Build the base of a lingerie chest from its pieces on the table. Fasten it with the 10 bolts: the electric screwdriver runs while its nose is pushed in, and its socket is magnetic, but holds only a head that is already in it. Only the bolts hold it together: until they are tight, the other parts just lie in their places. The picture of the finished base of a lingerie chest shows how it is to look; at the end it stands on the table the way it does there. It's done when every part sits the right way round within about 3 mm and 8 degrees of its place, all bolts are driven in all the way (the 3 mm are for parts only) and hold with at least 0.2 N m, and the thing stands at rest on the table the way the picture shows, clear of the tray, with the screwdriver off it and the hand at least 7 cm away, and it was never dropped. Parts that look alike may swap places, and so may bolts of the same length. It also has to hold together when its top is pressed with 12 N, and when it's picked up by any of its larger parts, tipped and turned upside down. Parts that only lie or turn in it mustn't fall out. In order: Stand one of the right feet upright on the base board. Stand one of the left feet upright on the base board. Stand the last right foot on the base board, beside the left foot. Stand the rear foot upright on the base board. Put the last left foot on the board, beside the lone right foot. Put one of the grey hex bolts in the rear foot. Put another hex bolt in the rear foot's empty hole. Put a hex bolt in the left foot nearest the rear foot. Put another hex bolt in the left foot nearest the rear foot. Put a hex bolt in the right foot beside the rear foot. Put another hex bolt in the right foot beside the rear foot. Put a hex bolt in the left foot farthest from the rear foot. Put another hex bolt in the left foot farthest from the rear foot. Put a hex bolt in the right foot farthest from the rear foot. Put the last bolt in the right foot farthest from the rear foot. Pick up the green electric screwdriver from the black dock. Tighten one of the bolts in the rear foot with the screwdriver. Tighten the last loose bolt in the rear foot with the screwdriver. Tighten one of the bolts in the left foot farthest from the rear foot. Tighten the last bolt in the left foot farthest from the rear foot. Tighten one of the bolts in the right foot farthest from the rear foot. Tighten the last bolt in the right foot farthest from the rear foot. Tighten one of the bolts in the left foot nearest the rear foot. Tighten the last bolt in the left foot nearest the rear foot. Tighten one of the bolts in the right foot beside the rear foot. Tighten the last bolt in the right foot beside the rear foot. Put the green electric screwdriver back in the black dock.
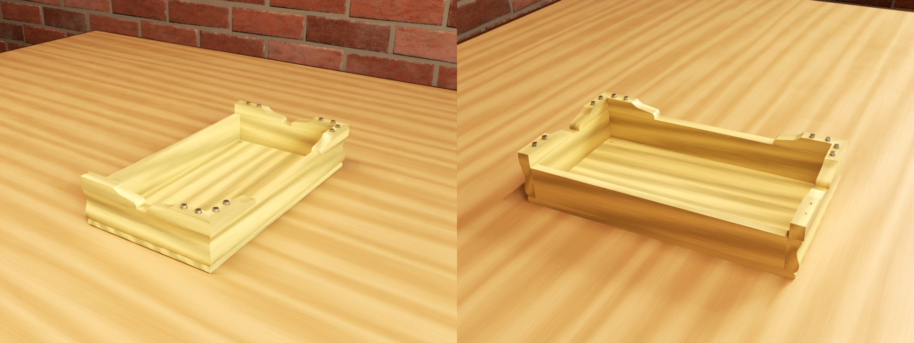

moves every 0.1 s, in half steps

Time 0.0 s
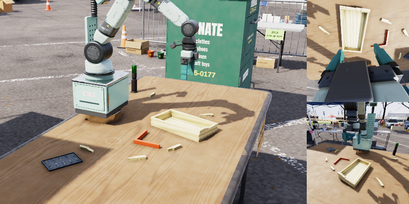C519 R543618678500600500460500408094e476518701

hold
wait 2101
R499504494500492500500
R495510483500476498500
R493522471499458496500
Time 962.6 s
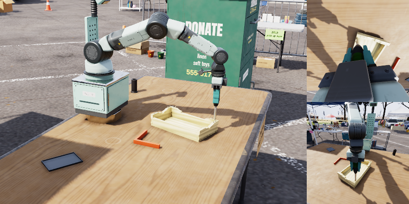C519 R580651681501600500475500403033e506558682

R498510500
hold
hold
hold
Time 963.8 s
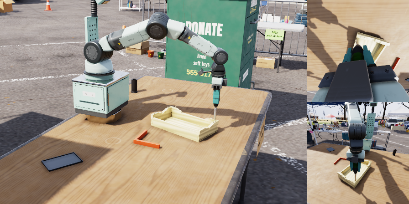C519 R580651681501600500475500403033e506558682

hold
R496510501
R496512501
hold
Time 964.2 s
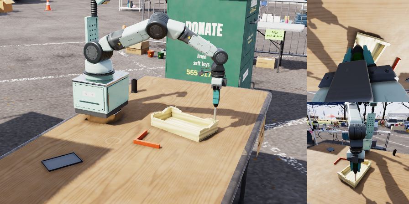C519 R580652681501600500475500403033e506558682

R496512501
R496514501
hold
R496514501
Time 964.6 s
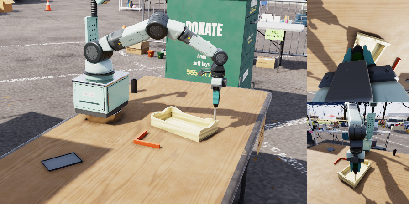C519 R580652681501600500475500403033e506558682

hold
R496516503
hold
R496516501
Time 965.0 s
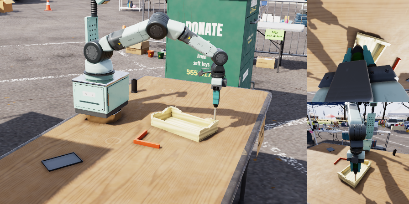C519 R580652681501600499474500403033e506558682

R496516501
hold
hold
R496516503
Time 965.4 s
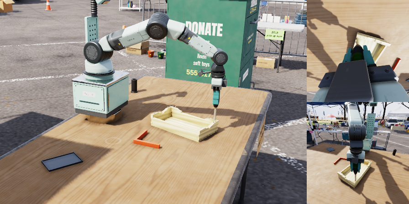C519 R580652681501600500474500403033e506558682

hold
hold
R496516501
hold
